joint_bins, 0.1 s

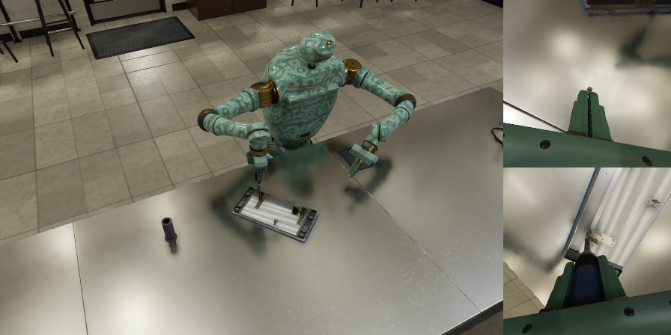R joints 117 75 -83 103 144 -131 2, 500 -427 149, 1 0 -100, 97 -26 1, 30. L joints 96 29 -83 99 -110 57 -23, 583 -27 58, 18 -67 -72, -97 -26 0, 2. Torso joints 147. Base. Camera 1472 -873 1192, -67 29 -68, 41 91 -2

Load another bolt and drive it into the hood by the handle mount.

128 128 128 128 128 129 128 0 128 128 128 128 128 128 128 0 128 128 128 128
